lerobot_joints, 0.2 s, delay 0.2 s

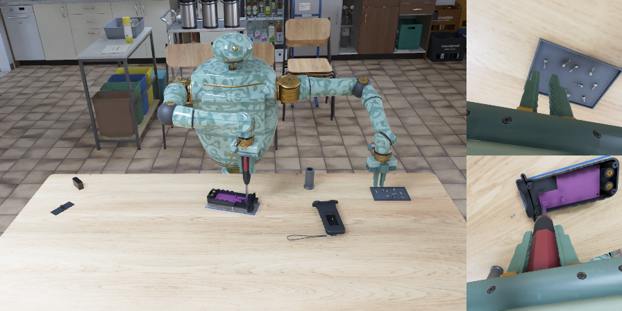R joints 106 3 -97 97 -116 99 -102, 409 60 166, -1 0 -100, -26 -96 0, 30. L joints 82 96 -97 91 -110 76 159, 337 609 51, 0 0 -100, -11 99 0, 15. Torso joints 265. Base. Camera 1936 128 1078, -87 -7 -48, -6 100 -4
{"right_j1.pos": 105.9, "right_j2.pos": 2.8, "right_j3.pos": -97.2, "right_j4.pos": 96.8, "right_j5.pos": -115.5, "right_j6.pos": 99.1, "right_j7.pos": -101.9, "right_grip.pos": 27, "left_j1.pos": 81.8, "left_j2.pos": 96.4, "left_j3.pos": -96.6, "left_j4.pos": 91.4, "left_j5.pos": -109.6, "left_j6.pos": 76.0, "left_j7.pos": 159.4, "left_grip.pos": 13, "t1.pos": 265.2, "forward.pos": 0.0, "left.pos": 0.0, "turn_left.pos": 0.0}

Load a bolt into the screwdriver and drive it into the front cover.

{"right_j1.pos": 105.6, "right_j2.pos": 2.8, "right_j3.pos": -97.5, "right_j4.pos": 96.9, "right_j5.pos": -115.8, "right_j6.pos": 98.8, "right_j7.pos": -101.6, "right_grip.pos": 0, "left_j1.pos": 81.8, "left_j2.pos": 96.3, "left_j3.pos": -96.5, "left_j4.pos": 91.3, "left_j5.pos": -109.6, "left_j6.pos": 76.1, "left_j7.pos": 159.3, "left_grip.pos": 13, "t1.pos": 264.9, "forward.pos": 0.1, "left.pos": -0.1, "turn_left.pos": 0.0}
